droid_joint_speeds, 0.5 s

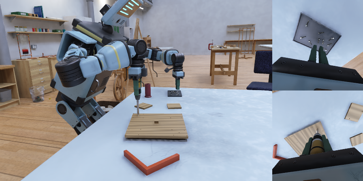R joints 93 66 -53 125 -92 105 -125, 413 -321 144, -2 0 -100, 1 100 0, 30. L joints 103 40 -79 95 77 -90 77, 541 213 41, 0 0 -100, -39 92 0, 9. Torso joints 359. Base. Camera 695 -1212 385, -30 92 -24, 95 30 -4

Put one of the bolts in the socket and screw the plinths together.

[-0.04, 0.02, -0.01, 0.01, -0.03, -0.04, -0.01, 1.00, 0.00, 0.00, 0.00, 0.00, 0.00, 0.00, 0.00, 0.91, 0.000, 0.000, 0.000, 0.000]
